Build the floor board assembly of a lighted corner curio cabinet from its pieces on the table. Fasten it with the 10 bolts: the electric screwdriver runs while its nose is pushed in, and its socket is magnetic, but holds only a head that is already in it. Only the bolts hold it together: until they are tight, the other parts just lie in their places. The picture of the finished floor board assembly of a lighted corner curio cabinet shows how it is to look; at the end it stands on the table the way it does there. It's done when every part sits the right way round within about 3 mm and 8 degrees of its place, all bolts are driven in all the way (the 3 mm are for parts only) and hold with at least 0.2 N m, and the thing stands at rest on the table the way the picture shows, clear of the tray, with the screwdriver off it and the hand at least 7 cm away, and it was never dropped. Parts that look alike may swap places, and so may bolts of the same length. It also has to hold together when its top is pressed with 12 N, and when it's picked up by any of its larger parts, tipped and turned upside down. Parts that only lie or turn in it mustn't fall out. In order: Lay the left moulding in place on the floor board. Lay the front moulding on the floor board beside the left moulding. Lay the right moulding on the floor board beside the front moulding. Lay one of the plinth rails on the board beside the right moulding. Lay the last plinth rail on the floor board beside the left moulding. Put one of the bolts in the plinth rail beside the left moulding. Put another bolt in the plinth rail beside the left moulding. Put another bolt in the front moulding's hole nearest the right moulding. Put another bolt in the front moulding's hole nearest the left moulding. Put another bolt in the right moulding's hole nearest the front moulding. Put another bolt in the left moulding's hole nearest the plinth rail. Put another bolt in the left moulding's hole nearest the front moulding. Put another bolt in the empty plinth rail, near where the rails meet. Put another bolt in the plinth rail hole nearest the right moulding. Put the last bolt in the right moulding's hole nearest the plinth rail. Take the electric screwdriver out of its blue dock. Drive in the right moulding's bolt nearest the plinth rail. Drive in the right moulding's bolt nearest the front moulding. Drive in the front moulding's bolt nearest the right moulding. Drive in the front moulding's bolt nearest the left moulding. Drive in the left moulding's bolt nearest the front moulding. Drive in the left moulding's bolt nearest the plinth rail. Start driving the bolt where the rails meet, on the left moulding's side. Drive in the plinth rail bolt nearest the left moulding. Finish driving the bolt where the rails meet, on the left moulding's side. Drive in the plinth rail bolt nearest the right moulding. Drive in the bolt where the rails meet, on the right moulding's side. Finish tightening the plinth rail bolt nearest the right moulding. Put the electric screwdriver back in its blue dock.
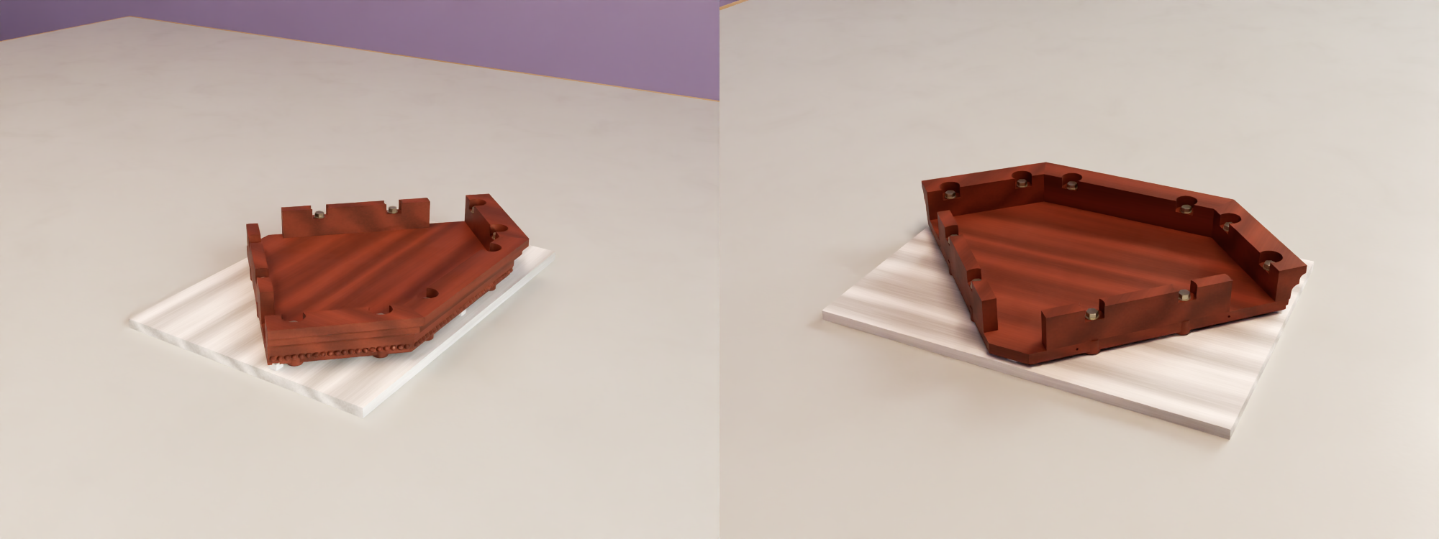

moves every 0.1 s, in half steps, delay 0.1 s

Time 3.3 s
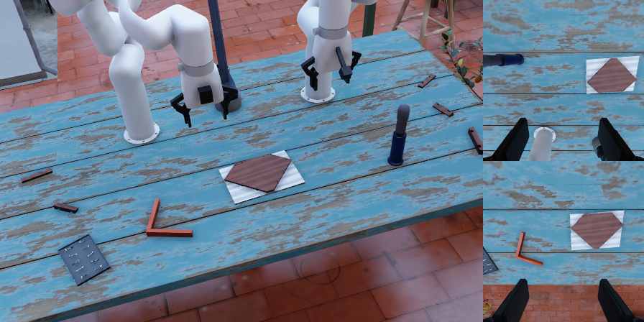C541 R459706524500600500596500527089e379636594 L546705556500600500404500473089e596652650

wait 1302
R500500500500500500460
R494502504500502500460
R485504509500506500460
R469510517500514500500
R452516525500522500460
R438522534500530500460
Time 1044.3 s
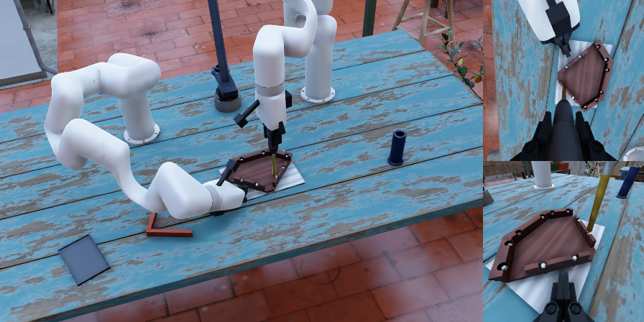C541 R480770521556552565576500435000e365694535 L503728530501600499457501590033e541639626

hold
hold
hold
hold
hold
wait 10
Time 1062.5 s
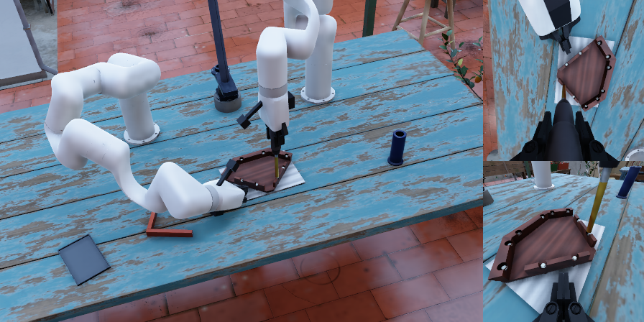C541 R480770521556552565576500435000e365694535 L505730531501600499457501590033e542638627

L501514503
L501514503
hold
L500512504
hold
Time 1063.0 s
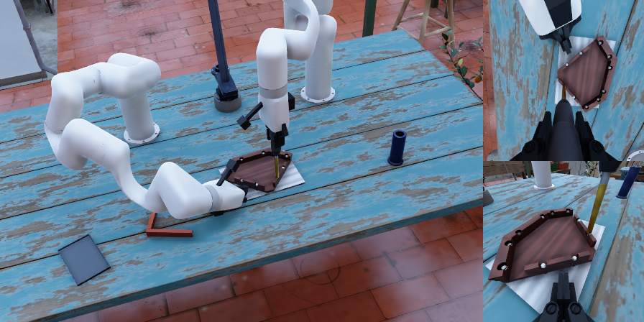C541 R480770521556552565576500435000e365694535 L505731531500600499457501590033e542638627

hold
L501510503
hold
hold
hold
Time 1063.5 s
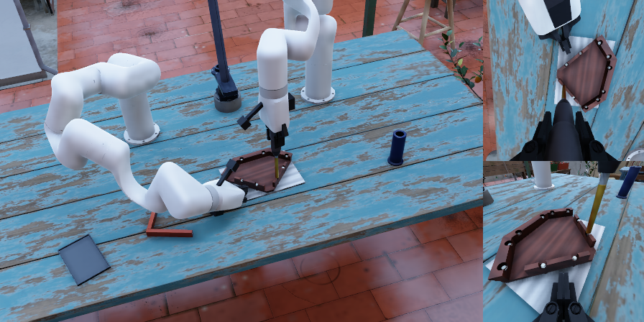C541 R480770521556552565576500435000e365694535 L505731531500600499457501590033e542638627

hold
hold
hold
hold
hold
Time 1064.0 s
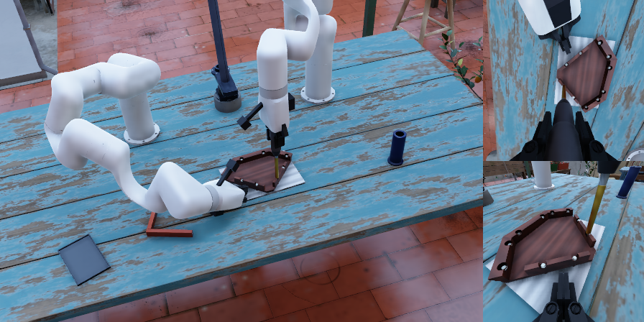C541 R480770521556552565576500435000e365694535 L505731531500600499457501590033e542638627

L501510503
hold
L501512503
hold
hold
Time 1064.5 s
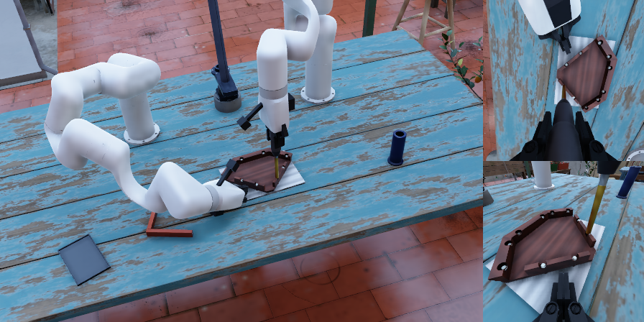C541 R480770521556552565576500435000e365694535 L505731531500600499457501590033e542638627

hold
hold
hold
hold
L501510503
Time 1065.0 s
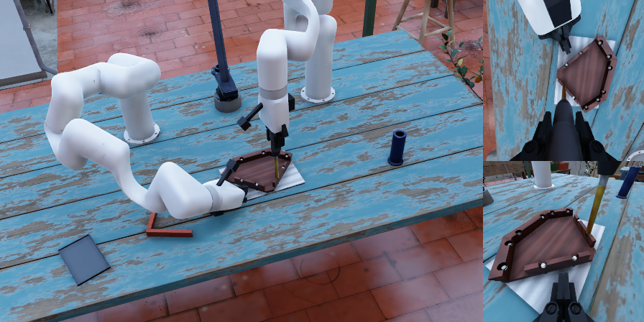C541 R480770521556552565576500435000e365694535 L505731531500600499457501590033e542638627

hold
hold
L501510503
L501512503
hold
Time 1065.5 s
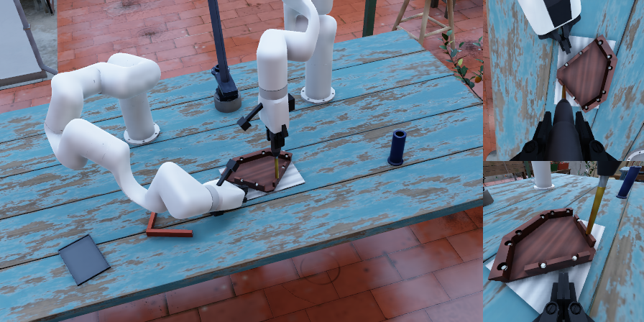C541 R480770521556552565576500435000e365694535 L505731531500600499457501590033e542638627

hold
hold
hold
hold
hold
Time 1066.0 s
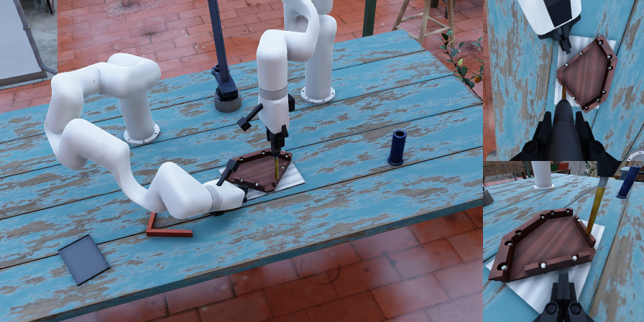C541 R480770521556552565576500435000e365694535 L505732531500600499457501590033e542638627

L501510503
hold
hold
L501510503
L501512503
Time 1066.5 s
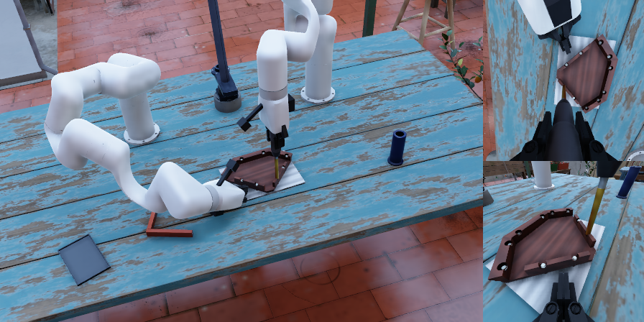C541 R480770521556552565576500435000e365694535 L505732531500600499457501590033e542638627

hold
hold
hold
hold
hold
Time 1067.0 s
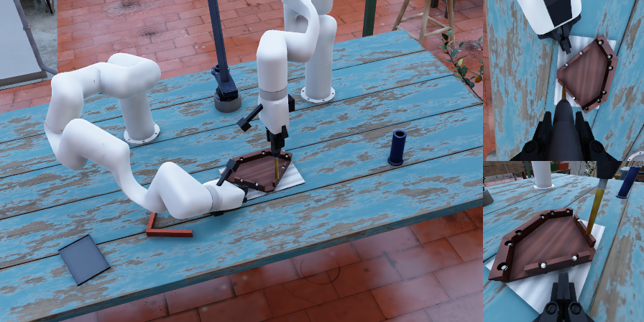C541 R480770521556552565576500435000e365694535 L505732531500600499457501590033e542638627

L501510503
hold
hold
L501512503
hold
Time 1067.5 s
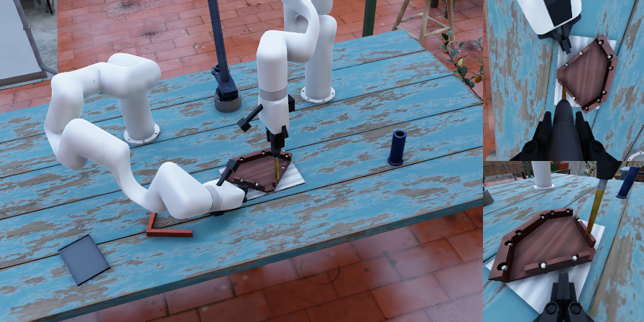C541 R480770521556552565576500435000e365694535 L505732531500600499457501590033e542638626

hold
hold
hold
hold
hold
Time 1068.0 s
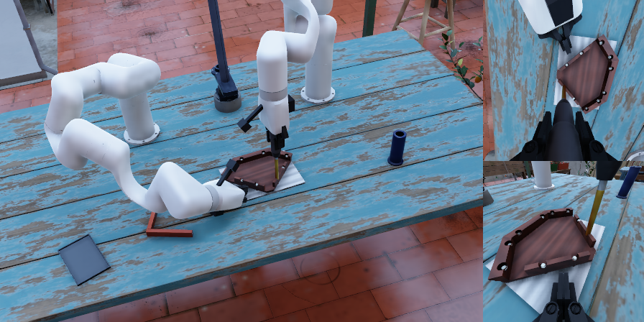C541 R480770521556552565576500435000e365694535 L505733531500600499456501590033e542639626

L501512503
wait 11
L501508503
L502506501
L502500501
L501496498
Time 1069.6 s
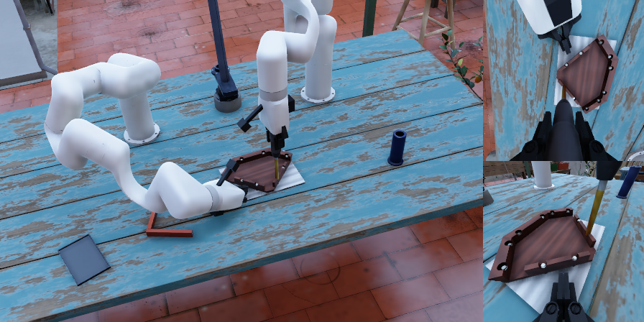C541 R480770521556552565576500435000e365694535 L505732531500600499457501590033e542639626

L501490498
L499482497
L499474497
L499472497
L501482507
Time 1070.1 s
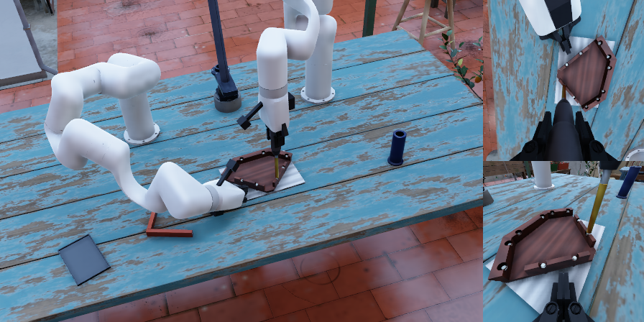C541 R480770521556552565576500435000e365694535 L505729530500600499457501590033e542638627

L507488520
R497522503 L512492533
L515500546501500498500
L512502544
L505502528
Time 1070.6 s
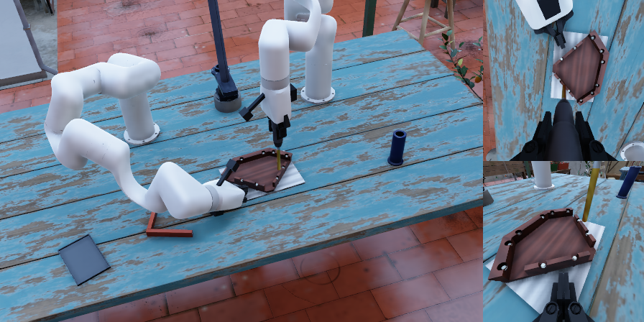C541 R480770521556552565576500435000e365694535 L508727537501600499457501590033e544637634

L503504514
hold
hold
hold
L500498500
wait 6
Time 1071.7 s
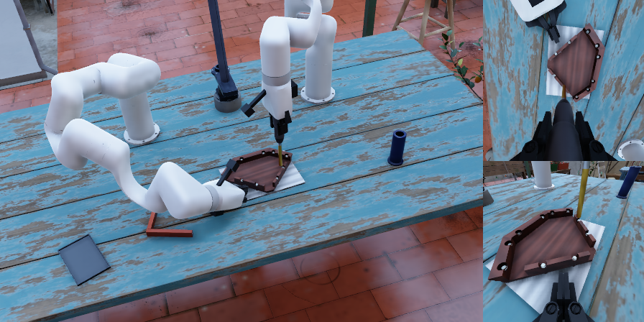C541 R480770521556552565576500435000e365694535 L508727541501600499457501590033e544636637

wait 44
L502500501
L504504502
L507506503
L509510504
L508510506
L505510504
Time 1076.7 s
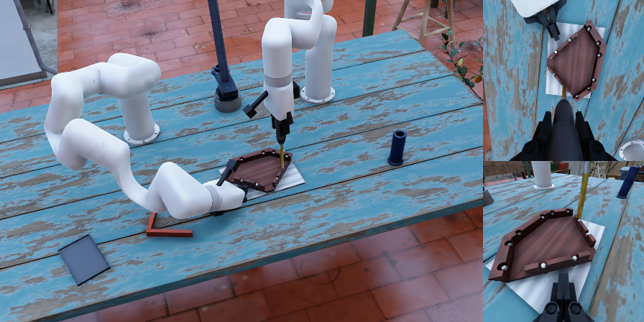C541 R480770521556552565576500435000e365694535 L510729542501600500457501590033e545636637

L502504501
L502504501
hold
hold
hold
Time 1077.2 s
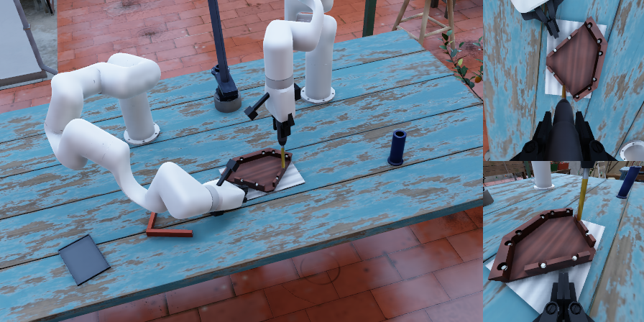C541 R480770521556552565576500435000e365694535 L510731542501600499457501590033e545636637

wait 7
L500500500
L500502500
L501504503
L501506503
L501508503
L501510503
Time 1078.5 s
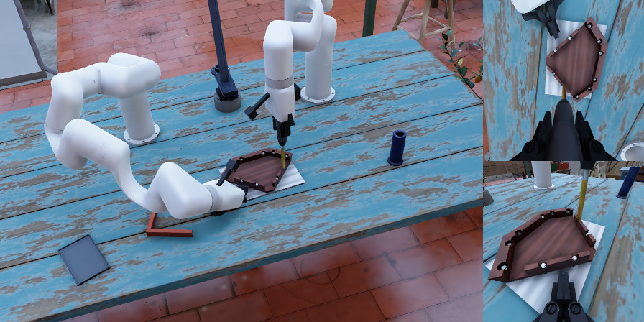C541 R480770521556552565576500435000e365694535 L510731542501600499457501590033e545636638

L501510503
L501508503
L503512503
hold
hold
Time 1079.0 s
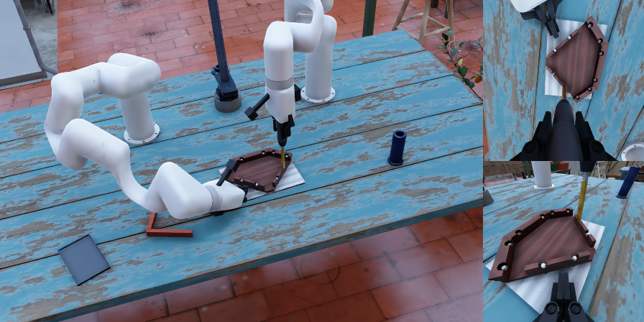C541 R480770521556552565576500435000e365694535 L510732542501600499457501590033e545636638

hold
hold
hold
hold
hold
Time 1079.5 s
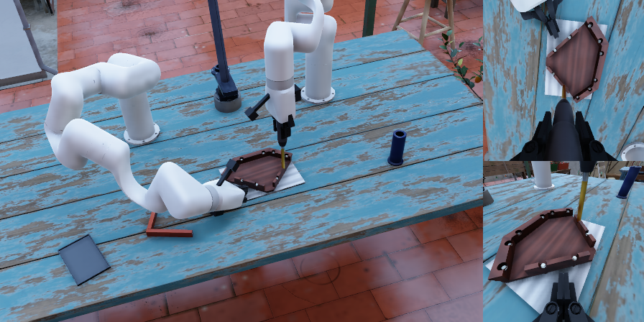C541 R480770521556552565576500435000e365694535 L510732542501600499457501590033e545636638

hold
hold
hold
hold
hold
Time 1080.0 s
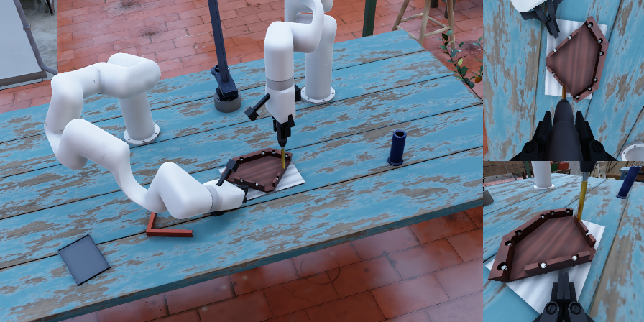C541 R480770521556552565576500435000e365694535 L510732542501600499457501590033e545636638

L501510503
hold
hold
L502510505
hold
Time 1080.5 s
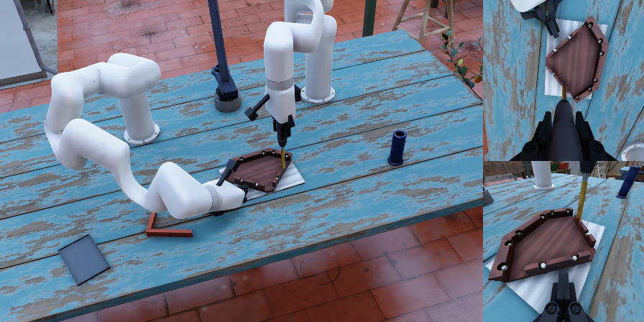C541 R480770521556552565576500435000e365694535 L510732542501600499457501590033e545636637

hold
L501510503
hold
hold
hold
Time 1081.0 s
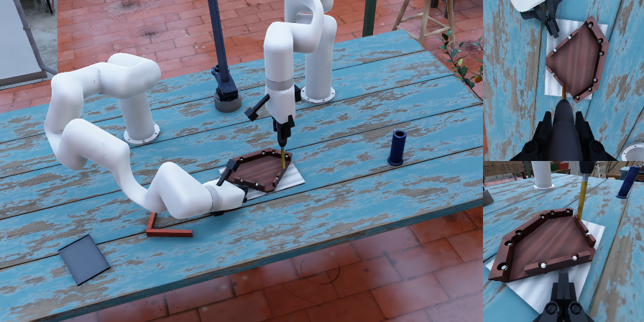C541 R480770521556552565576500435000e365694535 L510732542501600499457502590033e545636637

hold
hold
hold
L503512503
hold
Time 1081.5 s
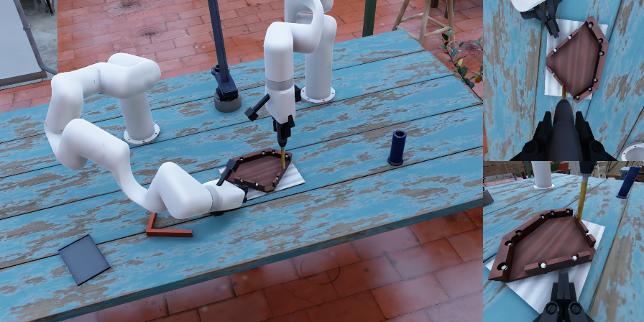C541 R480770521556552565576500435000e365694535 L510732542501600499457501590033e545636637

hold
hold
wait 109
L501508503
L501506503
L501502503
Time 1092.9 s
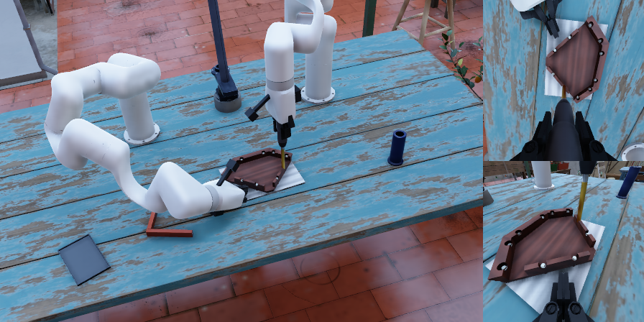C541 R480770521556552565576500435000e365694535 L510733542501600499457501590033e545636637

L499496502
L500490500
L498482499
L498474499
L497472497
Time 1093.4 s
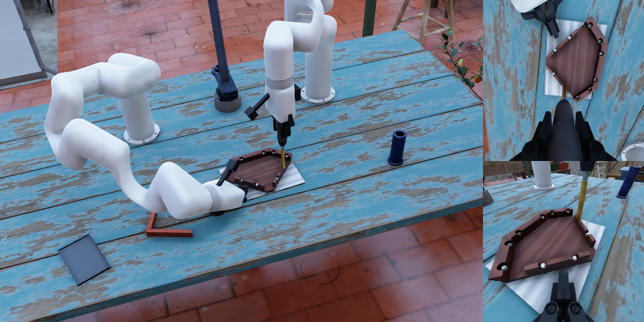C541 R480770521556552565576500435000e365694535 L510731542501600499457501590033e545636638

R497520503 L500470500
R497520503499502502508 L503462499
R497516503 L513452499
R498510504 L532450503
R498500504499500502500 L555452504
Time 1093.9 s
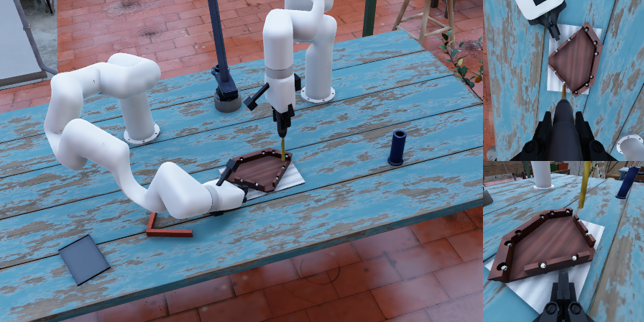C541 R480770521556551565576499435000e364694535 L511722542501600499457501590033e546636640

R498486506 L575462508
R496468498 L589476512
R492450488500500500500 L596478510
R481446474 L599476508
R471442461 L600476510
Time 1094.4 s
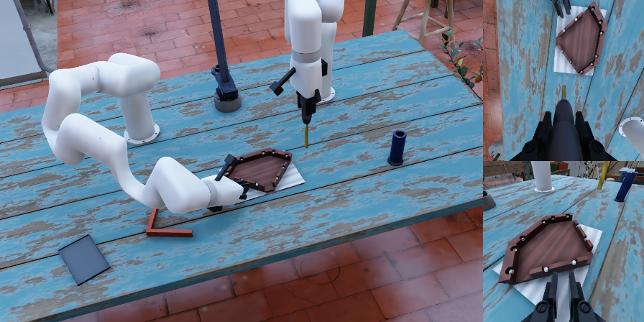C541 R479764520556552565576500435014e363691536 L531713544501600499457501590033e549635649

R462438451 L600474510
R456436446 L603474509
R453434443 L605478510500500500500
R454434445 L602480511
R456438446 L602480511
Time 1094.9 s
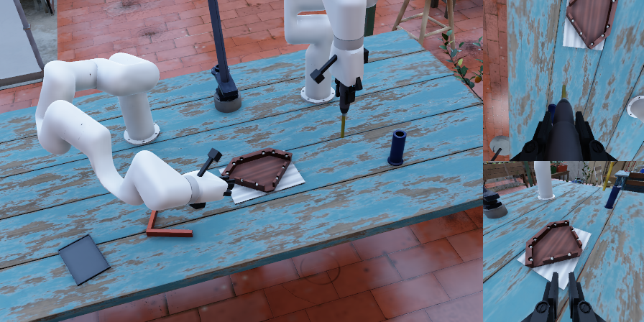C541 R469748508556552564575500434014e360685539 L558707547501600499457501590033e551635653

R460448452 L601478508
R469462465 L595480508
R478474475 L596480509
R491488490 L589486510
R498496495 L583492509
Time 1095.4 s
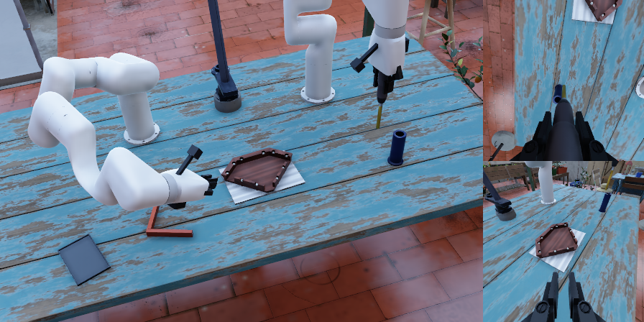C541 R459736497556552564575500434014e361683540 L584702549501600499457501590033e552635652

L566502509
L546508504
L521514502
L508514501
L502510501
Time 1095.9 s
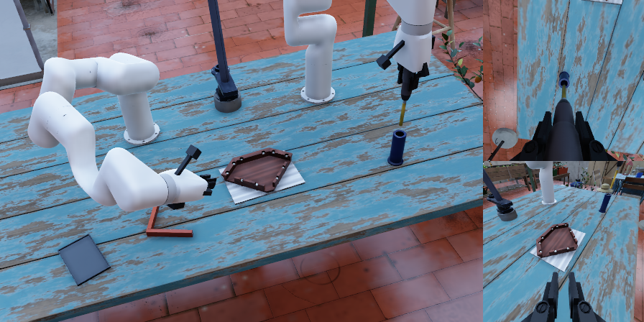C541 R459735496556552565576500435014e361683539 L599703551501600500457501590033e553635648

hold
L500498500
hold
hold
hold
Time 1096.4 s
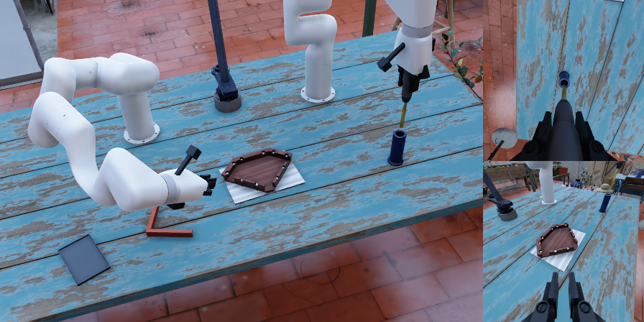C541 R459735496556552565576500435014e361683539 L599705551501600499457501590033e553635648

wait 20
L500500500
L500502500
L502508501
L502518501
L502528501
L500542500
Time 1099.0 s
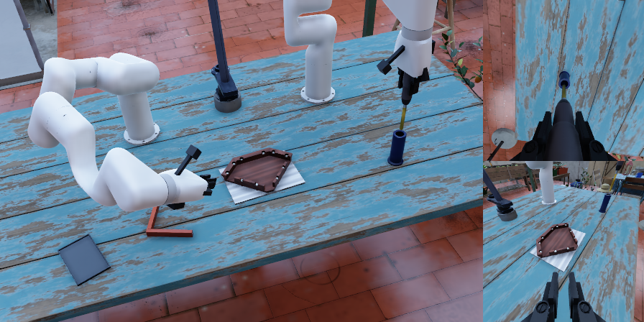C541 R459735496556552565576500435014e361683539 L599708551501600500457501590033e553635648

L500552500
L497564501
L497566501
L499566502
L502564501
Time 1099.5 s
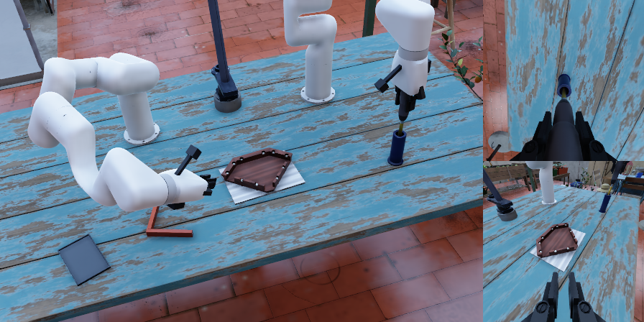C541 R459735496556552565576500435014e361683539 L599723551501600500457501590033e553635645

L503548499
L501532498
L500518500
L499510502
hold
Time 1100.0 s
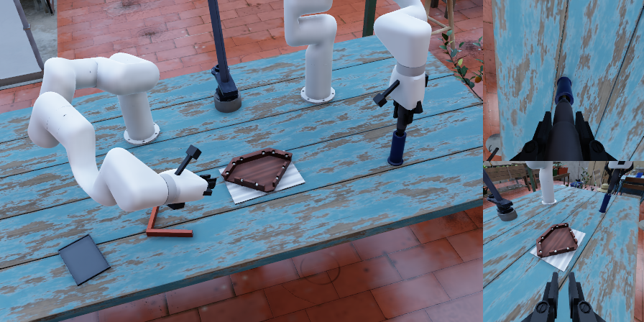C541 R459735496556552565576500435014e361683539 L599733551501600499457501590033e554636641

hold
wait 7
L500500500
L500504500
L500508500
L500508500
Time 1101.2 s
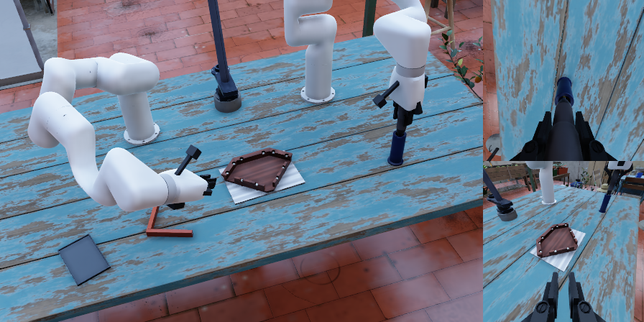C541 R459735496556552565576500435014e361683539 L599734551501600499457501590033e554636641

L500506500
L499508502
L501508503
L502508501
L503508499
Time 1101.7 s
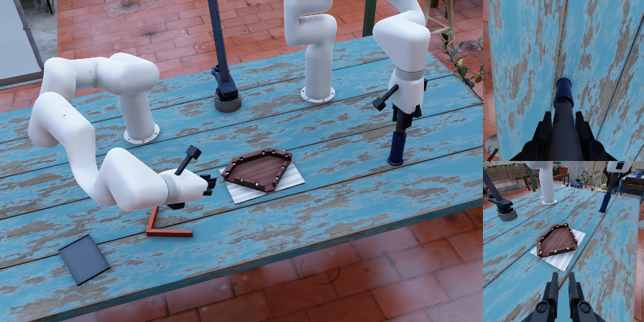C541 R459735496556552565576500435014e361683539 L599737551501600499457501590033e554636640

L500498500
hold
hold
hold
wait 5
L500500500500500500523
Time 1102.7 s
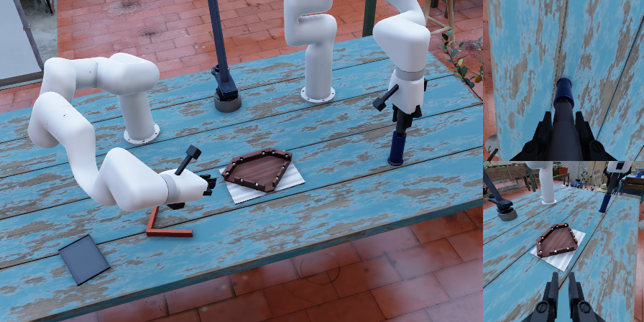C541 R459735496556552565576500435014e361683539 L599737551501600499457501590033e554636640

hold
hold
hold
hold
hold
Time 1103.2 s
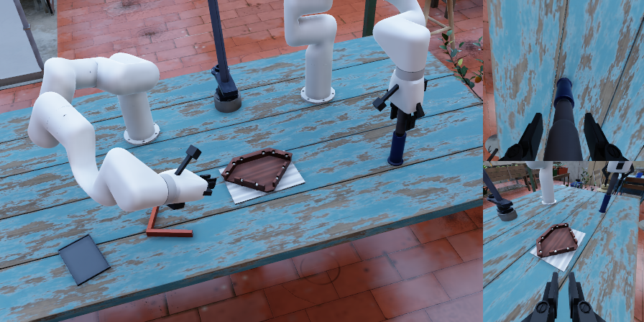C541 R459735496556552565576500435014e361683539 L599737551501600499457501590056e554636640

hold
L500496500
L500490500
L503476499
L502466501
L501454498
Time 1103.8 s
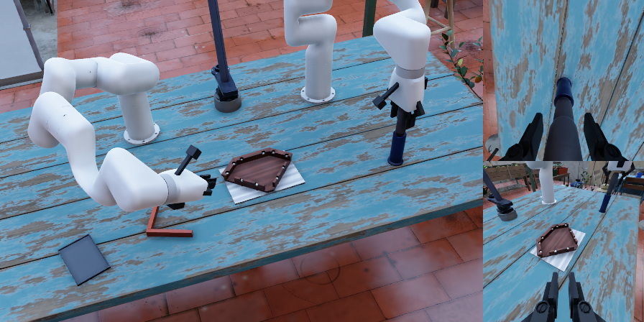C541 R459735496556552565576500435014e361683539 L599734551501600499457501590056e554636641

L501446498
L500444500
L499452502
L496464498
L499474497
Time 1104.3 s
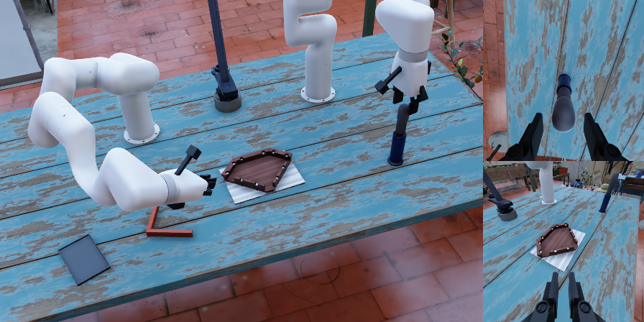C541 R459735496556552565576500435014e361683539 L599722551501600499457501590056e553635645

L500490500
L500496500
hold
hold
hold
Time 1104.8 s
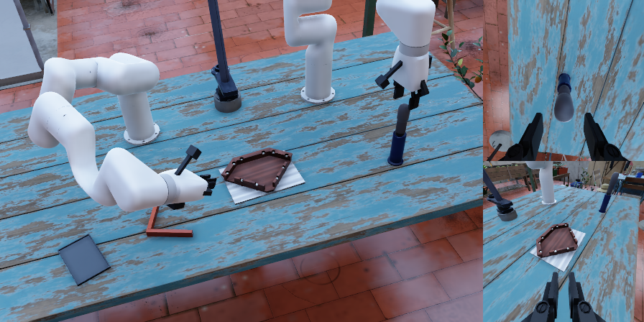C541 R459735496556552565576500435014e361683539 L599718551501600499457501590056e553635646

hold
hold
hold
hold
hold
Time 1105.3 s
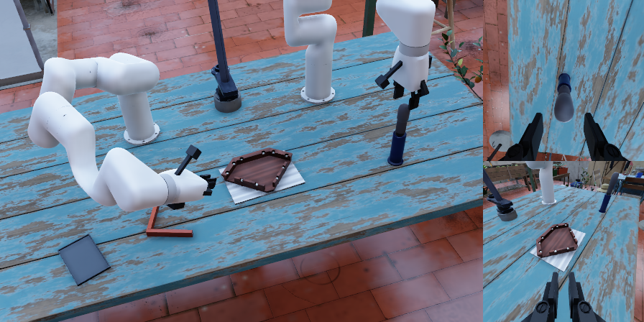C541 R459735496556552565576500435014e361683539 L599718551501600499457501590056e553635646

done
